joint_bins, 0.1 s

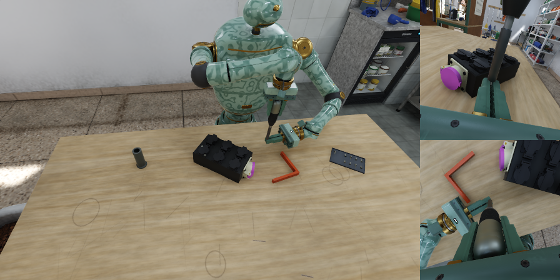R joints 114 10 -79 90 -126 129 45, 481 6 264, 2 0 -100, -16 -99 -1, 34. L joints 50 42 -59 104 140 -39 110, 482 15 102, 9 -99 -11, -100 -10 0, 3. Torso joints 220. Base. Camera 1116 -328 797, -69 8 -72, 12 99 1

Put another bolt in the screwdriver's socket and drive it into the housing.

128 128 128 128 128 128 128 57 126 127 130 127 129 127 126 42 128 128 128 128
